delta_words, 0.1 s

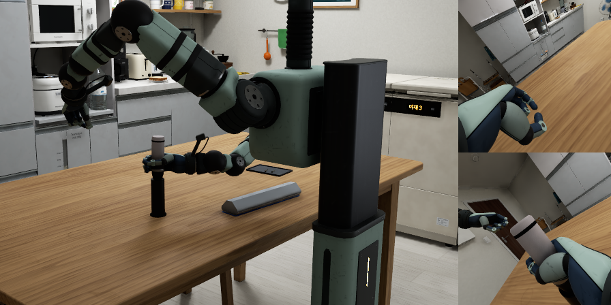R -228 404 1595, -65 -1 -76, -76 1 65, 0, tips 13 41 100, 18 44 103, 3 38 101, -9 39 100. L -387 304 1575, 29 93 24, 64 0 -76, 2, tips 14 -29 90, 15 -50 91, 6 -37 62, -9 -34 55. Base. Camera 1326, 0 23 97, 100 -1 0

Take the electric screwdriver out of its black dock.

R right 1 up 18 tipaway 0t505524485i499480488m501496498r500497499 L right 0 close 1t500500500i500501500m500500500r500500500 B500500500
